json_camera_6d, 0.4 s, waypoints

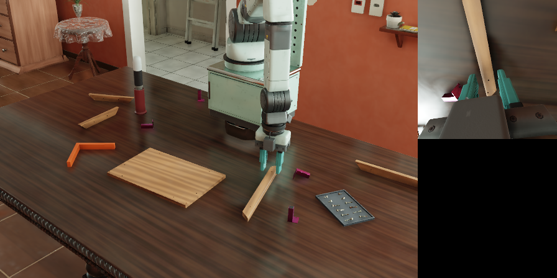R 189 85 1538, 0 89 46, -92 -18 35, 38. Camera 815, 0 -89 -46
{"arm": {"position": [0.189, 0.085, 1.538], "rotation": [-0.396, 0.419, -0.817, -0.918, -0.182, 0.352], "gripper": 0.038}}

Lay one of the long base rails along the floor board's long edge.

{"arm": {"position": [0.188, 0.106, 1.542], "rotation": [-0.396, 0.417, -0.818, -0.918, -0.181, 0.352], "gripper": 0.038}}
